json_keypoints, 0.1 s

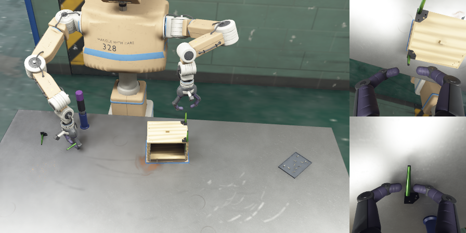R 395 -221 0, -5 4 -100, -63 -78 0, 21, tips 0 -19 130, 0 18 130. L 326 330 225, -1 4 -100, 34 -94 -4, 33, tips 0 25 130, 0 -25 131. Base. Camera 1726 316 1416, -75 -2 -66, -5 100 3
{"right": {"points": [401.6, -226.0, 120.0, 408.5, -205.0, 0.3, 382.5, -237.1, 0.3], "thumb": [0.0, -19.5, 129.9], "index": [0.0, 18.5, 130.1]}, "left": {"points": [327.3, 325.3, 345.0, 334.7, 304.7, 224.0, 316.6, 354.8, 226.1], "thumb": [0.0, 25.2, 130.2], "index": [0.0, -24.7, 130.7]}, "base": [0.0, 0.0, 0.000]}

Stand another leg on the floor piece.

{"right": {"points": [399.8, -227.5, 119.1, 406.7, -206.5, -0.6, 380.5, -238.6, -0.6], "index": [0.0, 18.7, 130.3]}, "left": {"points": [327.0, 324.9, 345.1, 334.5, 304.4, 224.1, 316.4, 354.6, 226.3], "thumb": [0.0, 25.4, 130.3], "index": [0.0, -24.8, 130.7]}, "base": [0.0, -0.1, 0.000]}
